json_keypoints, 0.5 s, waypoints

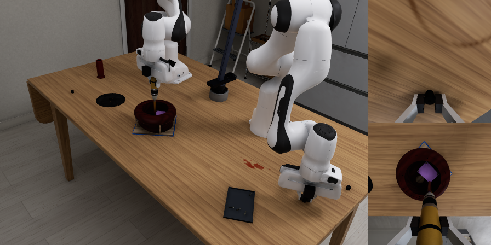R 448 26 232, 1 0 -100, 0 100 0, 30. L 329 735 19, 0 1 -100, -50 87 0, 15. Camera 1236 1090 859, -57 -63 -53, -75 66 3
{"right": {"points": [446.8, 25.8, 351.6, 448.5, 1.2, 231.5, 448.3, 50.7, 231.6]}, "left": {"points": [329.4, 734.2, 138.9, 320.6, 750.0, 19.0, 338.1, 719.6, 18.8]}}

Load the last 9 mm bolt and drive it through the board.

{"right": {"points": [446.9, 25.7, 347.7, 448.5, 16.0, 227.7, 448.4, 36.0, 227.7]}, "left": {"points": [329.5, 734.3, 139.0, 321.8, 748.0, 19.0, 337.0, 721.7, 18.9]}}
